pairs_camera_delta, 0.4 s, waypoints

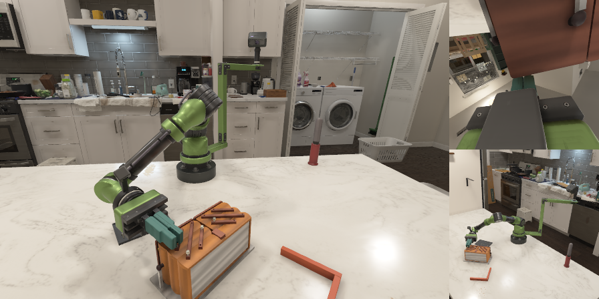R -95 164 404, 79 34 -51, 60 -29 74, 6. Camera 417, 0 -94 -33

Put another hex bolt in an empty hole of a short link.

position x=+1 y=+0 z=+1 rotation rx=+0.1 ry=+0.0 rz=+0.2 grip=-6
